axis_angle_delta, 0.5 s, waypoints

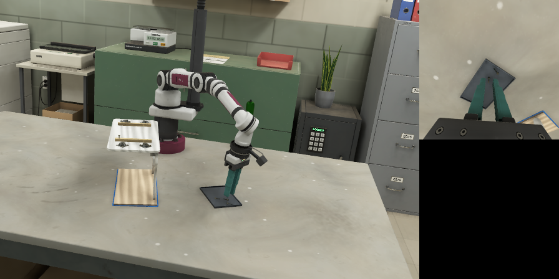R 420 338 39, -7 -13 -99, 86 -50 0, 16. Camera 1778 473 669, -94 -15 -32, -19 98 9

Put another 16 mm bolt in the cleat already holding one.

position: 0.0 0.1 -0.2; rotation: 0.96 0.24 0.17 0.2
